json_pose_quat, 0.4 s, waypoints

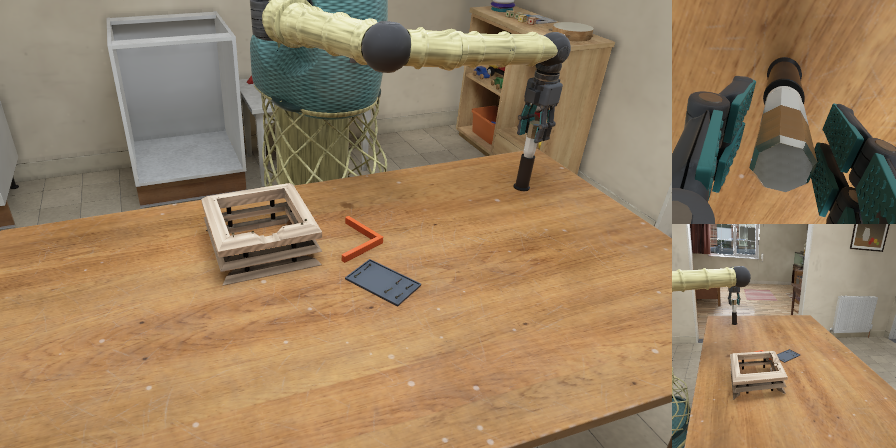R 643 328 180, 0 -1 -100, 100 7 0, 50. Base. Camera 1705 -862 816, -74 39 -54, 46 89 1
{"arm": {"position": [0.643, 0.328, 0.180], "rotation": [0.001, 0.683, 0.730, -0.004], "gripper": 0.050}, "base": [0.000, 0.000, 0.000]}

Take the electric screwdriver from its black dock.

{"arm": {"position": [0.642, 0.328, 0.150], "rotation": [0.002, 0.683, 0.730, -0.001], "gripper": 0.044}, "base": [0.000, 0.000, -0.001]}
